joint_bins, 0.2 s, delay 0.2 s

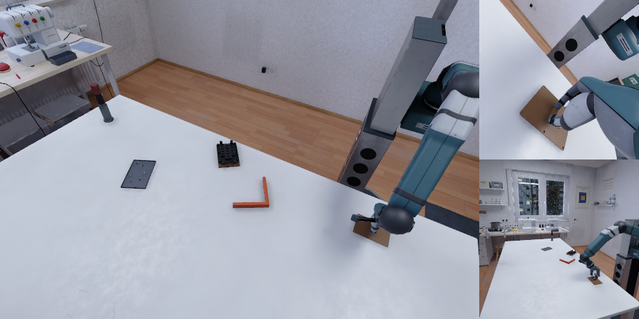R joints 99 67 70 81 170, -24 -475 22, 10 0 -99, 2 100 0, 6, tips 15 32 125, 15 64 125, 7 43 75. Torso joints 641. Base. Camera -223 -1083 780, -32 63 -71, 88 48 2

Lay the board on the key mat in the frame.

128 128 128 128 128 0 128 132 126 128 126 127 128 128 127 128 128 128 128
